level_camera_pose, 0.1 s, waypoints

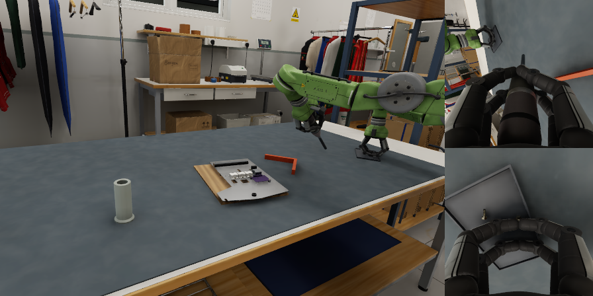R 720 403 1217, 2 100 -6, 73 -6 -68, 0, tips 18 -6 130, 18 7 129, -18 6 130, -18 -6 130. L 353 225 1005, 58 67 47, -57 74 -35, 0, tips 22 3 141, 18 -9 143, -18 -8 143, -18 18 146. Base. Camera 404, 2 31 95, 100 -6 0
R680601554502600494573494432000t500500500i500500500m500500500r500500500 L588556501558567547443574465000t500500500i500500500m500500500r500500500 B500500500

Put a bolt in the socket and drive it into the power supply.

R680598554502600492572493431000t500507496i500489494m500488493r500512493 Lt496494496i500521488m500520488r500471485
